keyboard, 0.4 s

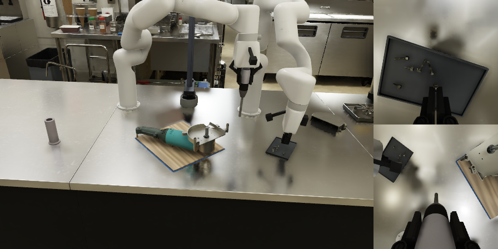R 251 395 1126, 2 98 -19, -100 0 -7, 38. L 441 625 1035, -7 100 3, 24 -1 97, 2. Camera 674, 1 48 88, 100 -3 0

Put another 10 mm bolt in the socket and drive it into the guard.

R> x38 L> a25 r8 w14 i7 q2 j13 x2
